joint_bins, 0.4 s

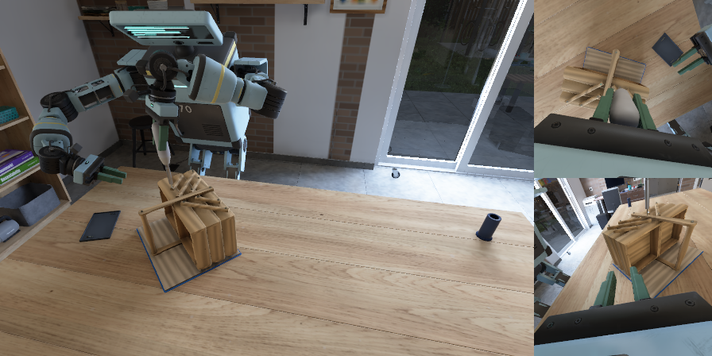R joints 101 42 -93 81 -25 62 85, 514 -95 941, -24 90 -36, 97 25 0, 26. L joints 119 28 -69 88 89 -99 20, 560 115 1112, 18 -16 -97, -65 -76 1, 33. Torso joints 424. Base. Camera 1211 565 1468, -82 -18 -54, -21 98 0

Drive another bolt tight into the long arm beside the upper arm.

148 115 110 111 96 162 128 66 120 136 127 131 125 132 122 0 132 128 128 128
